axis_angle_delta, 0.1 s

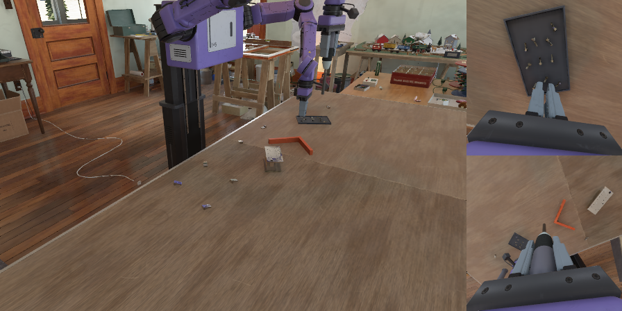R 566 27 341, 0 0 -100, -27 -96 0, 34. L 419 222 35, 0 0 -100, 16 -99 0, 9. Base. Camera 942 -1136 524, -50 74 -45, 83 55 0

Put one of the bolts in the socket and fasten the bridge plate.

right position: 0.0 0.0 0.1; gripper: 2.4
left position: 0.0 0.0 -0.6; rotation: -0.01 0.02 -1.00 0.5; gripper: 1.0
base: 0.0 0.0 0.0
